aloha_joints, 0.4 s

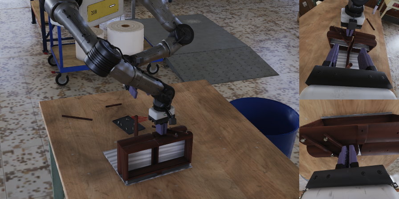R joints 71 23 -119 87 71 -54 -83, 470 -115 182, 0 0 -100, -38 -92 0, 6. L joints 44 21 -117 118 -39 -83 -83, 312 -29 273, 83 -43 -36, -46 -89 0, 54. Torso joints 585. Base. Camera 1321 -1507 1174, -49 74 -46, 83 56 2
[0.768, 0.365, -2.036, 2.061, -0.681, -1.446, -1.447, 0.58, 1.241, 0.404, -2.074, 1.513, 1.236, -0.946, -1.449, 0.06, 0.585, 0.000, 0.000, 0.000]

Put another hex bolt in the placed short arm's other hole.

[0.770, 0.367, -2.035, 2.066, -0.679, -1.449, -1.450, 0.58, 1.164, 0.459, -1.957, 1.552, 1.150, -1.030, -0.569, 0.00, 0.583, 0.000, 0.000, 0.000]
